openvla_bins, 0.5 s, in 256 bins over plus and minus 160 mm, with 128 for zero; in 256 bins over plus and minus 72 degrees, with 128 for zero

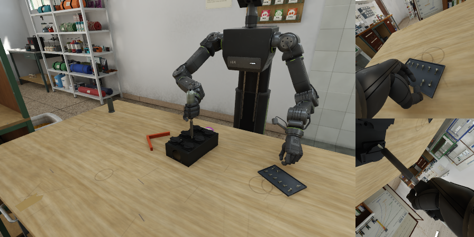R 18 -10 865, -77 38 -52, 64 44 -63, 0, tips 31 55 85, 16 28 63, 5 26 63, -7 22 60, -18 22 59. L 422 179 853, -22 86 45, 17 -42 89, 4, tips 15 -28 90, 15 -52 91, 5 -37 62, -8 -34 56, -18 -33 50. Base. Camera 577, -5 -91 -42

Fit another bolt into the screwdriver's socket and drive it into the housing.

128 128 128 128 128 128 0 128 128 128 128 128 128 128 128 128 128 128 128 128 128 128 131 136 127 129 122 129 13 128 128 128 128 128 128 128 128 128 128 128 128 128 128 128 128 128 128
